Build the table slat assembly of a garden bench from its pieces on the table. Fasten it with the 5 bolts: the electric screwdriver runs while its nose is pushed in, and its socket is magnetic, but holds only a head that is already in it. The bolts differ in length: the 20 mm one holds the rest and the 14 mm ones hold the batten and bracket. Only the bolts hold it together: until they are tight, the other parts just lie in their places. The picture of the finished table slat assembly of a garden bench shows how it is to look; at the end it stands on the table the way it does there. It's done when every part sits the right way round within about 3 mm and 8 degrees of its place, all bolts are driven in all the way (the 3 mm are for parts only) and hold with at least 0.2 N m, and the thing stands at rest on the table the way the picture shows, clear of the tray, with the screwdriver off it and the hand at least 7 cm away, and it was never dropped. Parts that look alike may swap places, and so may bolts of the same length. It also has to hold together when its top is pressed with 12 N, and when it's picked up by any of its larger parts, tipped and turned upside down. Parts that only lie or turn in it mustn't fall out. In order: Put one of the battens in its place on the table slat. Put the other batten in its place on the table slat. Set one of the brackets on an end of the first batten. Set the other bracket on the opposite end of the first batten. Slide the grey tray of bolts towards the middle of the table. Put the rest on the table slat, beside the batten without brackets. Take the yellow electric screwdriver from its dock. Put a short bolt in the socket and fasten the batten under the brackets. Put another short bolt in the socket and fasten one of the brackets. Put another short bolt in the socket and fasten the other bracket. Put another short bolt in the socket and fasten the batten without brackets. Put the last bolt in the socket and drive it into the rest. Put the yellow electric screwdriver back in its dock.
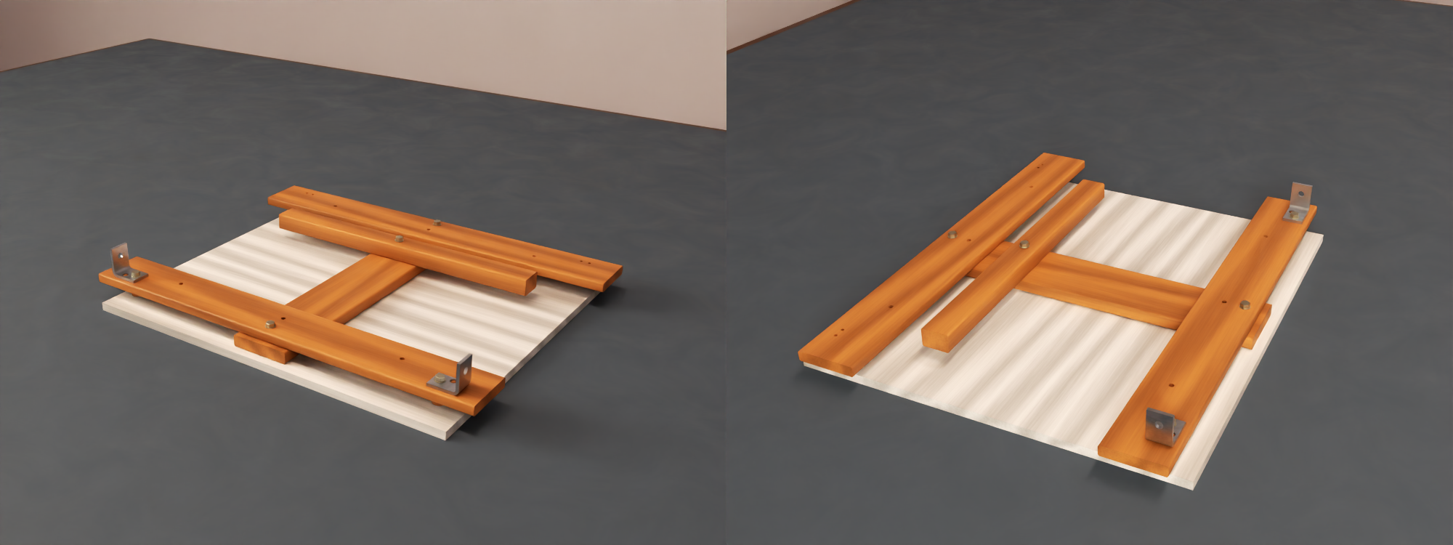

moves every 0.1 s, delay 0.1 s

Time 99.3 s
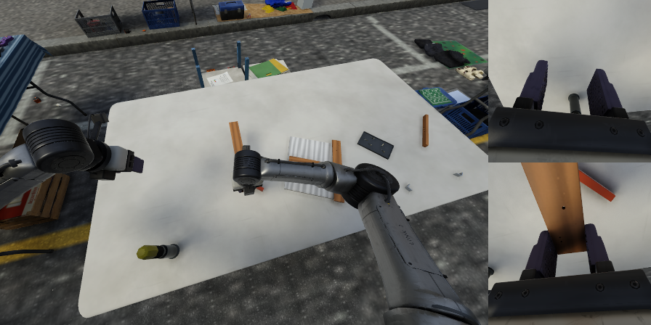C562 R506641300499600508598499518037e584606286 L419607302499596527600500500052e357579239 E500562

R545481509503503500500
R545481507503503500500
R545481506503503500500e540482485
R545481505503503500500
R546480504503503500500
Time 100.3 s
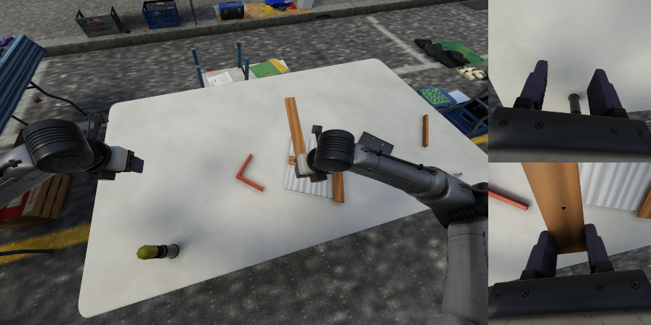C562 R555620305500598519600499507037e629588264 L419607302500596527600500500052e357579240 E500562

R545480498503503501500
R545479497503503501500
R544480495503503500500
R538483495503503500500
R530486496503503500500
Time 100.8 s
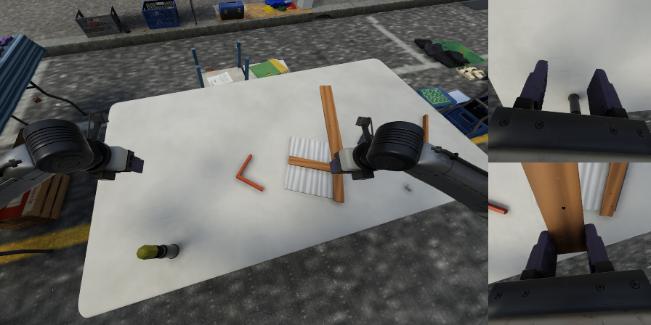C562 R578610303500597524600500502037e643580246 L419607302500596527600500500052e357579240 E500562

R521490497
R513493498501501500500
R506497499
hold
hold
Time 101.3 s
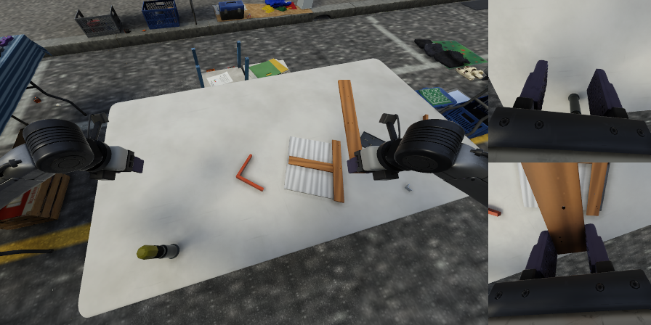C562 R584607302500597526600500500037e646578240 L419607302499596527600501500052e357579240 E500562

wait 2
B505502499
B515504498
B528507496
B540511494
B550515492
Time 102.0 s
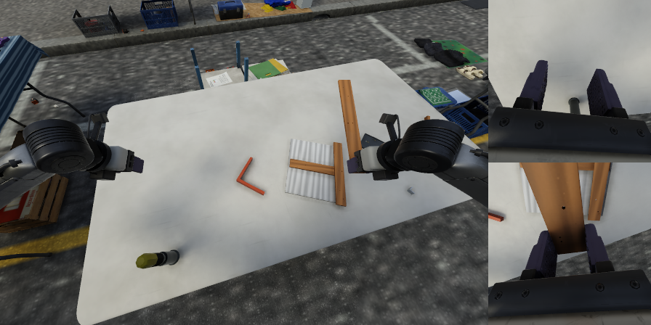C562 R584607302500597526600500500037e647578238 L419607301499596527600500500052e357579238 E500562

B558516491
B562518491
B564519490
B564519490
B562519491
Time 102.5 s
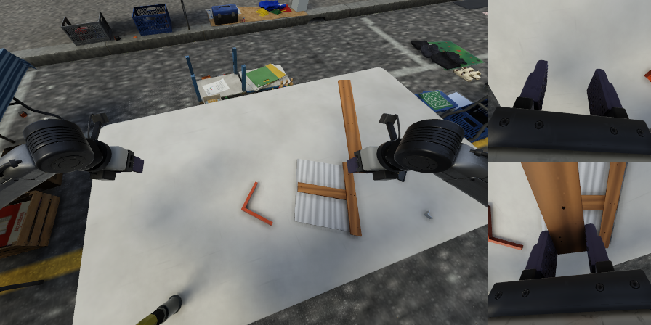C562 R584607302500597526600500500037e646578240 L419607302499596527600501500052e357579239 E500562

B557519492
B549516492
B539513493
B528510495
B517506498
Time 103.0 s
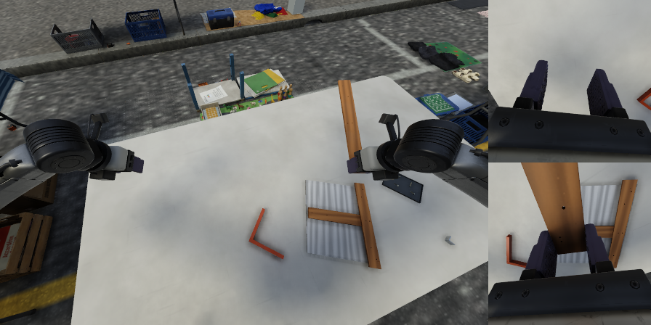C562 R584607302500597526600500500037e647578238 L419607302499596527600500500052e358579237 E500562

hold
hold
hold
hold
hold
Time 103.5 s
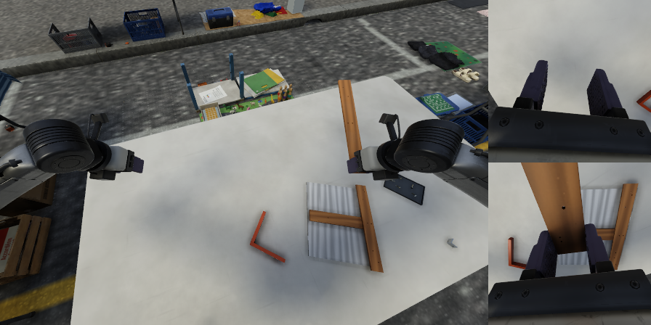C562 R584607302500597526600500500037e646578240 L419607301499596527600500500052e357579240 E500562

hold
hold
hold
hold
hold
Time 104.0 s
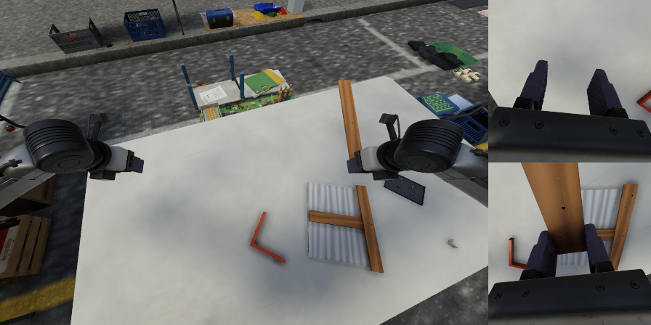C562 R584607302500597526600500500037e646578240 L419607302499596527600500500052e357579240 E500562

hold
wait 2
R503501499500501500500
R508502498
R517505495499503501500
R525507493499505502500
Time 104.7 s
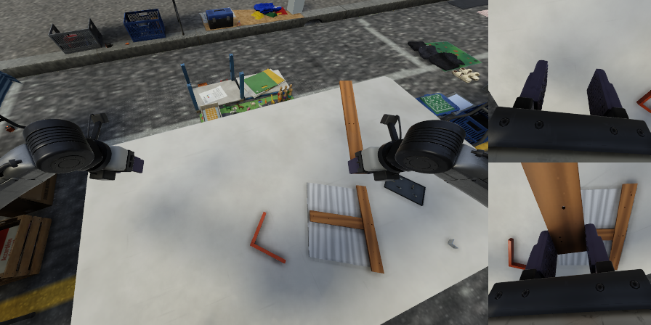C562 R585607302500597526600500499037e647578238 L419607302499596527600501500052e357579239 E500562

R534509491498507502500
R540511490498509502500
R544512488497510502500
R545512487497510502500
R544512487497509502500
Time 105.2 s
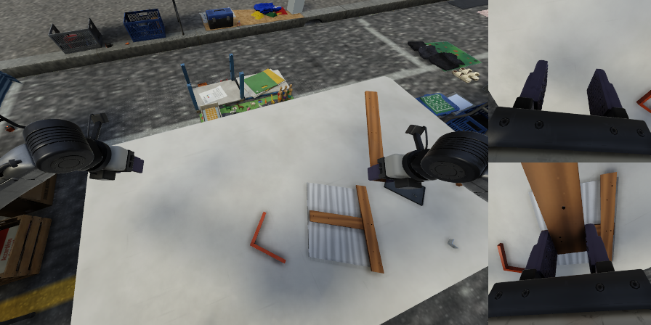C562 R603613297500598522599503486037e652574222 L419607302499596527600500500052e357579240 E500562

R544512488498509502500
R545513489498509502500
R546513489497510501500
R545513489497510501500
R545512489497510501500
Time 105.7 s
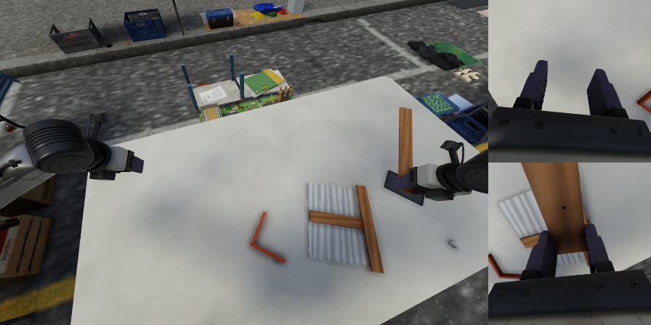C562 R626619291499599517595506470037e654567207 L419607302499596527600500500052e357579240 E500562

R545513489497509501500
R546513488497509501500
R545512487498509501500
R545512486498510501500
R545512486497510501500e500501495
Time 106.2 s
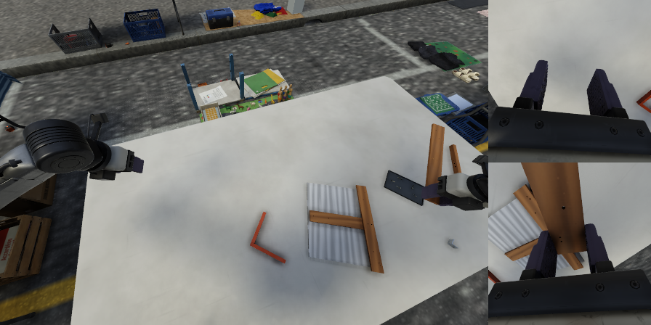C562 R650626285499599511588506454037e654563200 L419607302499596527600500500052e357579240 E500562

R545512488497510501500
R544512489498509500500
R545513489497509500500
R545513488497510500500
R545512488497510500500
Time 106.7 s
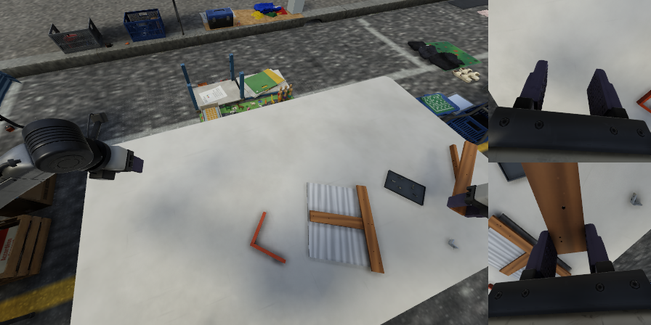C562 R676633278498600505578505437037e654564201 L419607302499596527600500500052e357579240 E500562

R545512489498509500500
R544512489497509500500
R539511490497509499500
R533509492498507499500
R523506494499505499500
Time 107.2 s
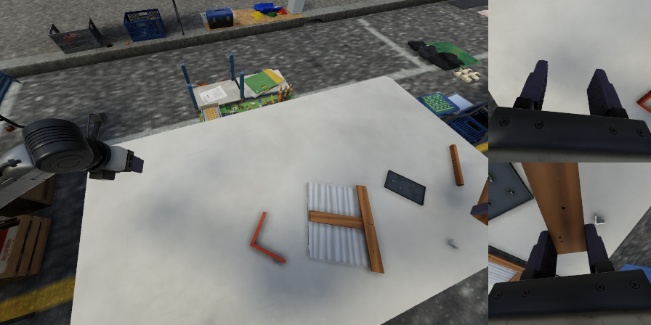C562 R696638273498600501567502426037e654569206 L419607302499596527600500500052e357579240 E500562

R515504496499503499500
R508502498
hold
hold
hold
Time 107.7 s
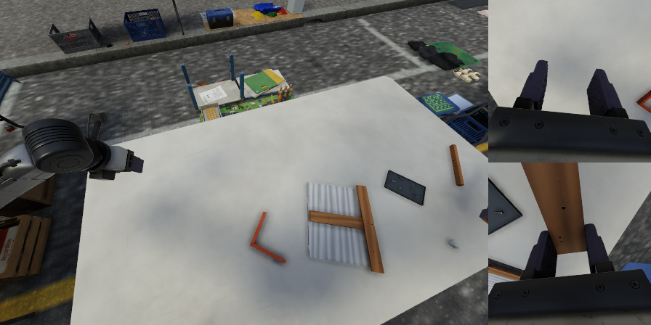C562 R703640271499600500564500423037e654571210 L419607302499596527600500500052e357579240 E500562

hold
R500500500
R500500500500501500500
E492498
R500500500500500500500 E470491
E438482
E403471
E375463
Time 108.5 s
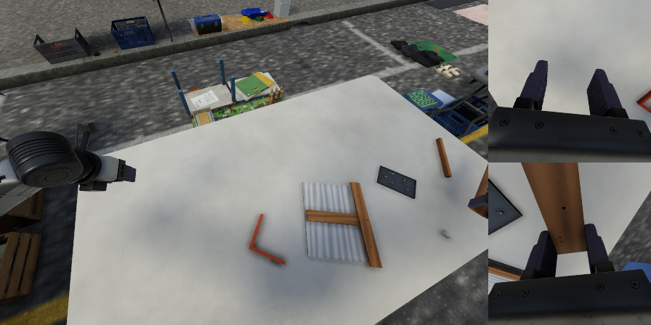C560 R699641289499600499570500429037e655572224 L413607293497596527600500510052e357579225 E495560

E359458
E359458
E373462
E401470
E437481
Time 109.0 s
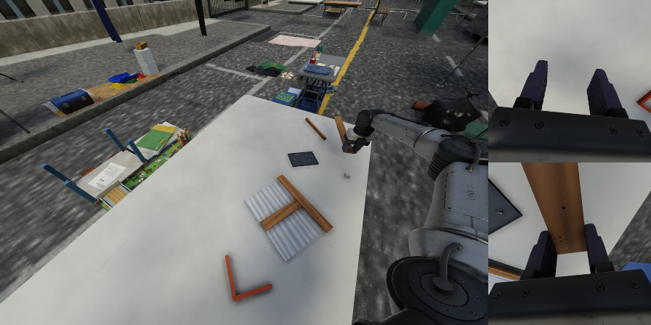C548 R609645404500600499600500495037e621576327 L396612215480596518567500574052e400583127 E452548

hold
hold
hold
hold
hold
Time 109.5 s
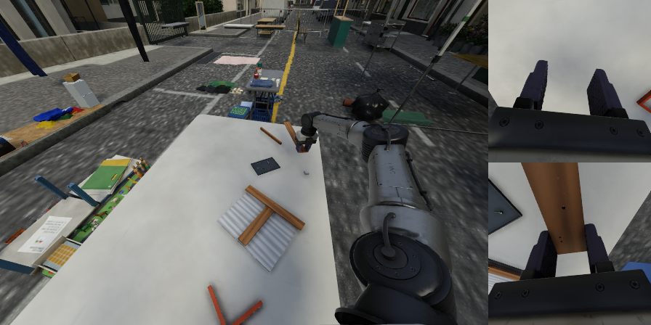C545 R580646419500600499599500511037e604577344 L399613197477596514554500584052e417584111 E443545

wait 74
R501502501
R503506502500498500500
R507513504500496500500
R511520507501494500500
R513526509501493500500
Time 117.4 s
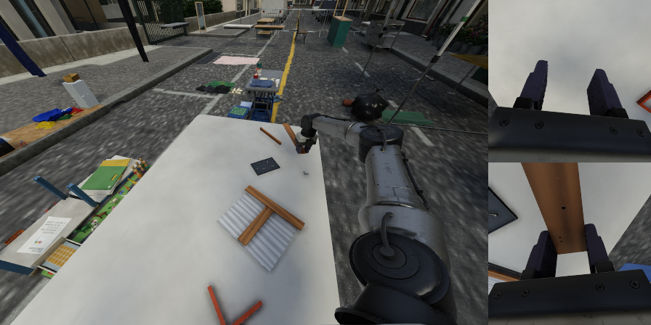C545 R582651420500600499599500516037e602580345 L399613197477596514554500584052e418584111 E443545

R514531509500492500500
R513534508500493500500
R510533506501494499500
R506529504501496499500
R503524502
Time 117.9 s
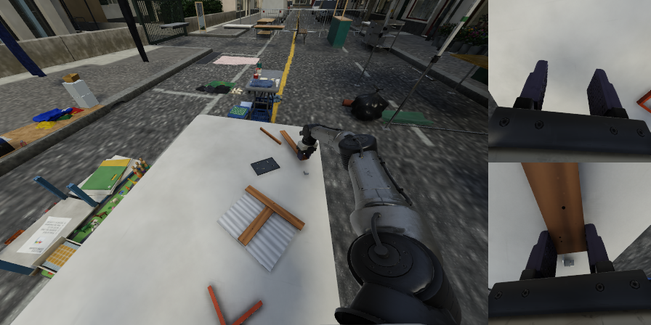C545 R588666424500600499596500527037e594589348 L399612197477596514554501584052e418584111 E443545

R502517502
R500511501
R499507500500499500500
R498504500500498500500
R498502500500497500500
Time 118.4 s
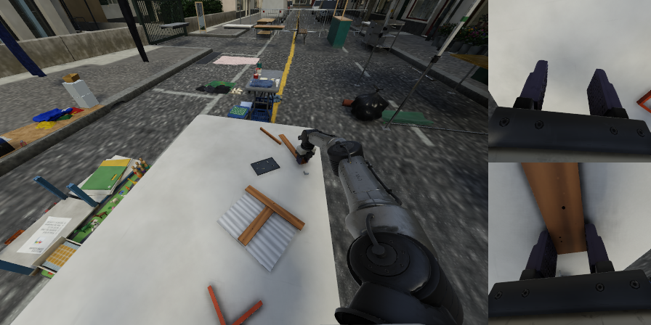C545 R588673424500600499596500529037e587596349 L399613197477596514554501584052e417584111 E443545

R497501500500497500500
R496500500500497500500
R496500499500497500500
R496500499499496500500
R496500500500496500500
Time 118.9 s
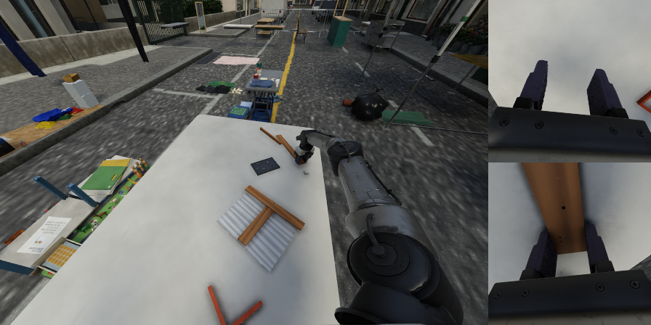C545 R586674424500600499594500533037e587596349 L399613197477596514554500584052e418584111 E443545

R494500500499495500500
R494499500499494500500e496497502
R493500500500494500500
R493499500499493500500
R492500501500493500500
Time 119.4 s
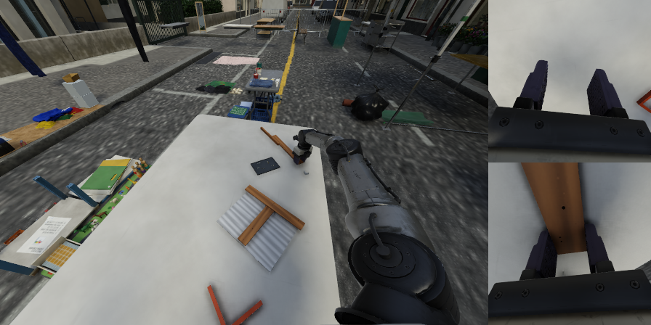C545 R584673424500600499591500542037e587595349 L399612197477596514554500584052e417584111 E443545

R491501501500493500500
R491500501500492500500
R491500501500492500500
R490500502500493500500
R490500503500493500500
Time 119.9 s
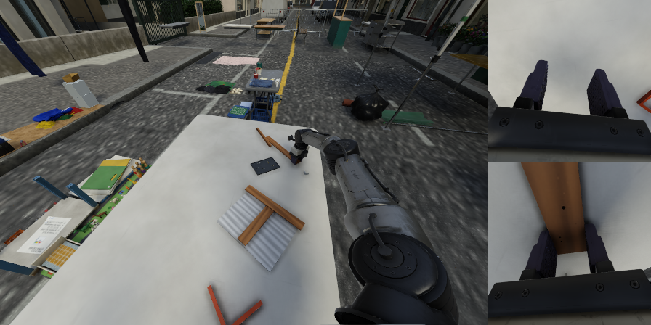C545 R579673425500600499585500553037e584595350 L399612197477596514554500584052e417584111 E443545

R490500503500493500500
R490500503500493500500
R492500503500494500500
R492501502500494500500
R494500502500495500500
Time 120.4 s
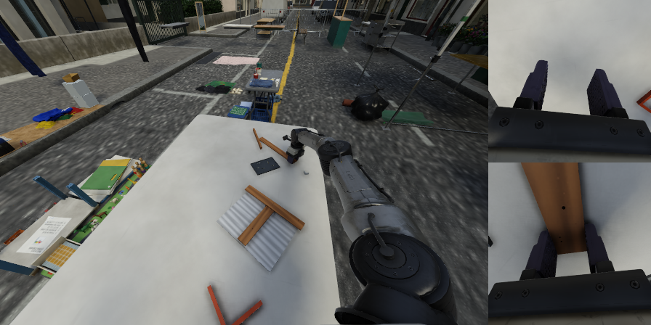C545 R574673426500600499578500563037e580597351 L399612197477596514554501584052e417584111 E443545

R496500501
R498500500500498500500
hold
hold
hold
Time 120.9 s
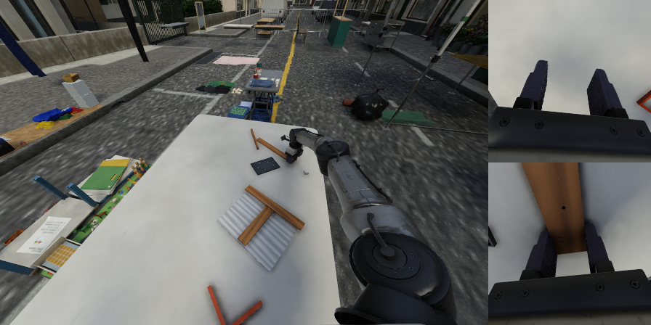C545 R573673426500600499575500566037e578598351 L399612197477596514554500584052e417584111 E443545

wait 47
R501499501 L500496500501500501500
R503497501 L499491500502500503500
R505492502 L498484500504500506500
R508487502 L498477501506500509500
R506480501 L498469502507500511500
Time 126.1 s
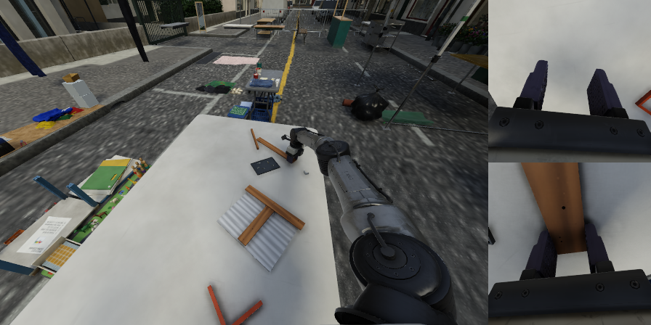C545 R574672427501600499575500566037e579597351 L399609197473595517554500584052e418583111 E443545

R502475497501500501500 L498464502508500512500
R494471490502499503500 L498465502508500512500
R486469483502499504500 L498471501507500510500e504490494
R477469475503498505500 L498480501505500508500
R470472470503498505500 L498488500503500505500
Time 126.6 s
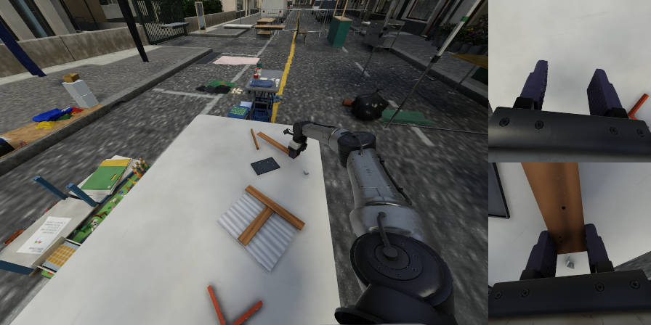C545 R573660423498600501574501567037e593585349 L398593198455584529554500584052e420579108 E443545

R467475468503497506500 L500495500
R467474468503497506500 L500497500
R468474468503497506500
R468474468503497506500e518489488
R468475468503497505500 Le500499500
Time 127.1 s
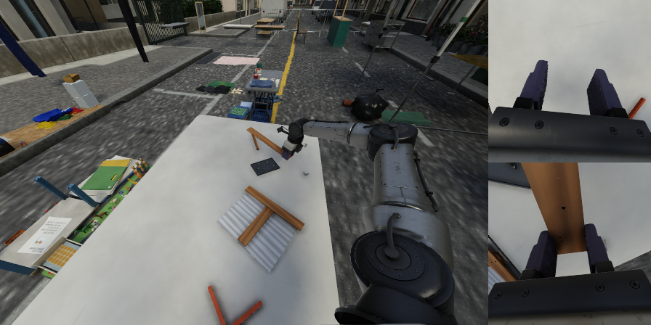C545 R556645406488599508571503571037e610573341 L397590198451582531554500584052e420580107 E443545

R468475469504497505500e512493492
R467473469504497506500
R467476468503497506500
R468474468503498505500
R468475469504498505500
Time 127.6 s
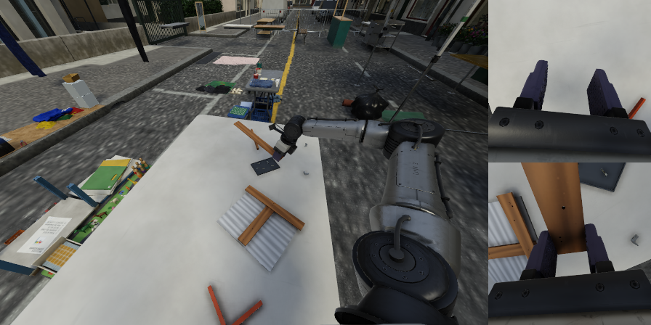C545 R541632391479597513567504574037e614569338 L397589198451582531554500584052e420579107 E443545

R468474469504497505500
R468474469504497505500
R468474469504497505500
R469474468504497505500
R468474468504497505500
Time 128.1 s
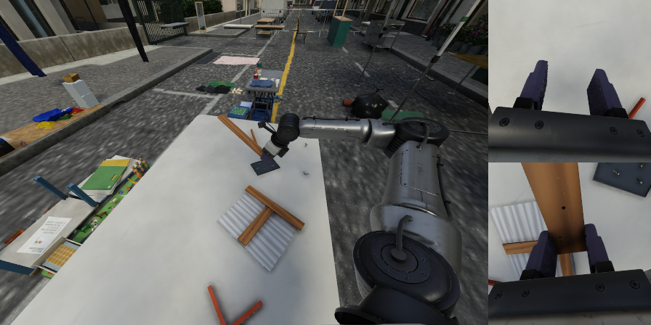C545 R524619374471594519563504577037e614568338 L397589198451582531554500584052e420579107 E443545

R468474468504497505500
R468474468504497505500
R468474469504498505500
R468475468505498505500
R468475468505497505500
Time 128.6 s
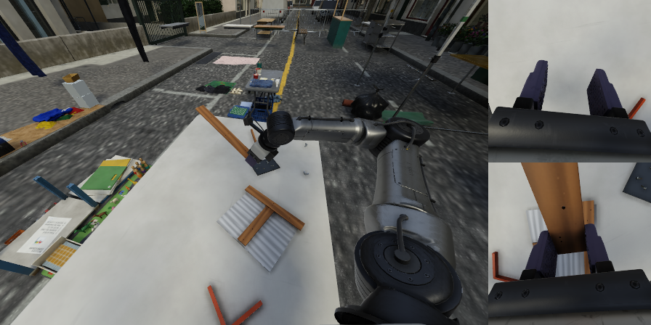C545 R506604356461589525559503580037e604573344 L397589198451582531554500584052e420579107 E443545

R468474469504497504500
R469474470504497504500e460507517
R472477473504498504500
R477482477504498504500
R484488484
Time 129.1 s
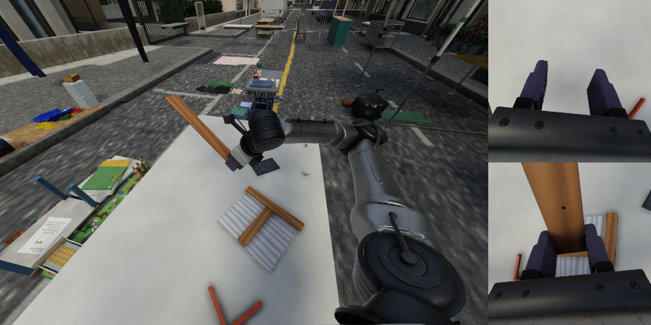C545 R492594342455584530556501583037e588577351 L397590198451582531554500584052e420579107 E443545

R490491490501499502500
R495496495
hold
R500500500
hold
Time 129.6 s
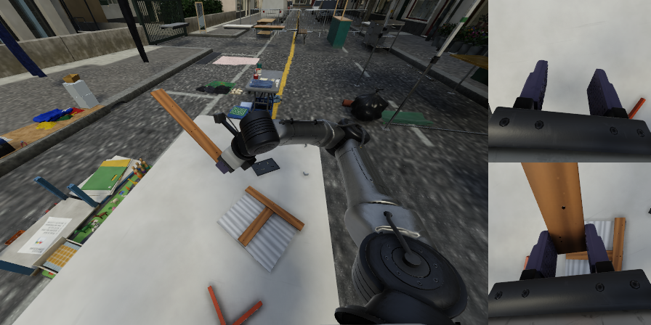C545 R487590337452582531555501584037e580579353 L397591198451582531554500584052e420579107 E443545

hold
B495498501
B485495502
B473490504
B461486506
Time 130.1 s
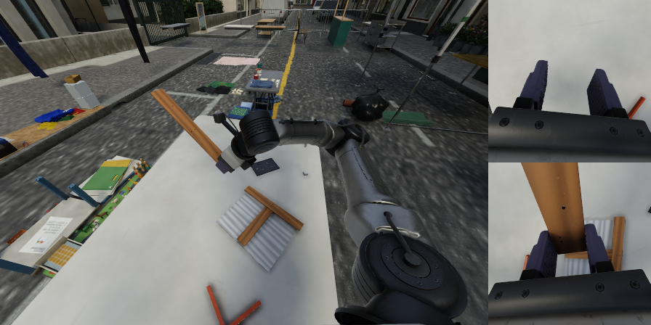C545 R487590337452582531555501584037e580579353 L397590199451582531554500584052e419579107 E443545

R503501500501500500500 B450483508
B443481509
B439480509
B437480509
B437480509
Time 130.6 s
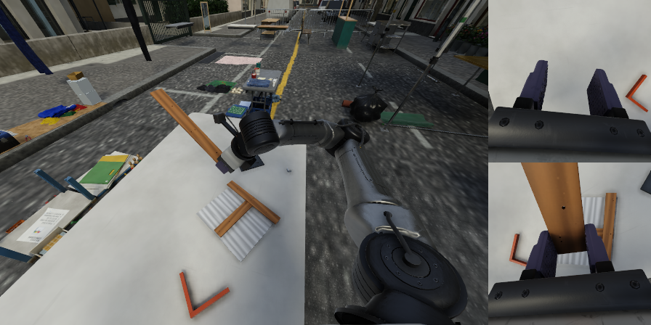C545 R487590337452582531555500584037e580579353 L397591198451582531554500584052e420579107 E443545

B441481509
B447484508
B456488507
B467491505
R498499500 B480494503
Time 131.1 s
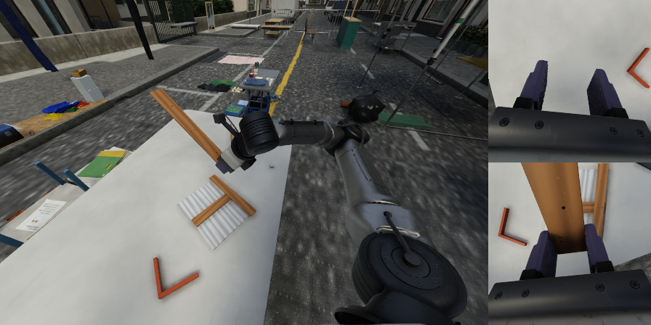C545 R487590337452582531555500584037e580579354 L397591198451582531554500584052e420579107 E443545

hold
R497499502500500500500
hold
R499500500
R502500499
